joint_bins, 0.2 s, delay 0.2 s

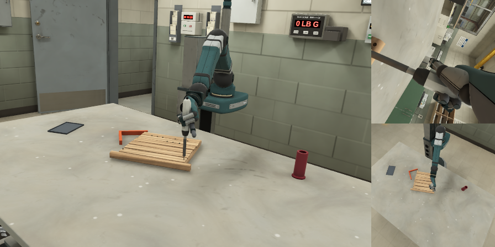R joints 69 46 83 -26 -73, 313 -749 167, -28 -89 -36, 94 -33 9, 0, tips 64 96 78, 21 32 68, 5 34 62. Torso joints 508. Base. Camera 977 -1580 501, -57 77 -29, 79 60 6

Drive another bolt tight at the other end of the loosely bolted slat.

128 128 129 127 128 0 128 128 128 128 128 128 128 128 128 128 128 128 128
